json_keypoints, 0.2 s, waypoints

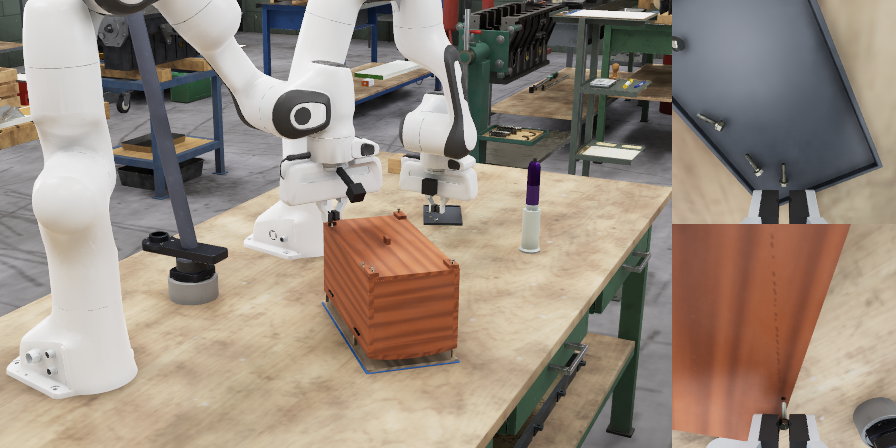R 291 55 201, 0 0 -100, -54 -84 0, 6. L 247 669 37, 0 -1 -100, 100 -9 0, 6. Camera 1131 -1455 757, -46 83 -32, 88 48 -1
{"right": {"points": [290.2, 54.7, 320.8, 297.8, 65.9, 200.9, 283.7, 43.9, 200.8]}, "left": {"points": [247.1, 669.3, 157.2, 259.8, 667.5, 37.2, 234.0, 669.9, 37.2]}}

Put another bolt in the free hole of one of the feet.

{"right": {"points": [290.5, 55.4, 318.2, 296.3, 64.0, 198.2, 285.4, 47.0, 198.2]}, "left": {"points": [247.5, 675.0, 146.9, 261.3, 673.4, 26.9, 233.5, 675.6, 27.0]}}
